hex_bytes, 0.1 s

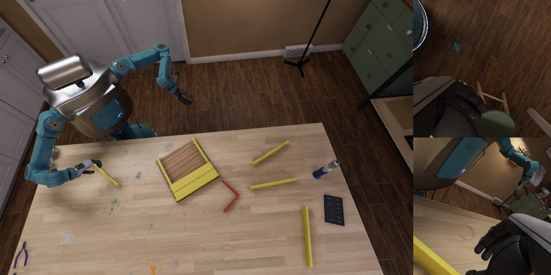R -715 1036 340, 4 100 8, 61 -9 79, 28, tips 15 26 124, 21 68 126, 4 68 125. L -164 1017 803, 89 36 -27, 34 -93 -12, 44, tips 15 -17 125, 21 -76 125, 4 -76 126. Base. Camera 1157, -5 89 45, 100 6 0

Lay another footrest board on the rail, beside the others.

8058038587FF7F97EFB5F800800800800800800800800800800800800800800800893800800800800800800800800800800800800
